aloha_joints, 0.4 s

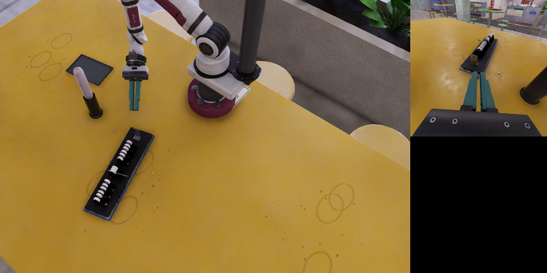R joints 81 55 125 40 77 -19, 223 -157 818, 73 55 -42, 59 -81 -4, 6. Camera 673 495 1875, -41 -32 -85, -62 79 0
[1.415, 0.952, 2.185, 0.700, 1.339, -0.330, 0.08]

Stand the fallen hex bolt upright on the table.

[1.543, 1.153, 2.112, 0.876, 1.432, -0.534, 0.00]
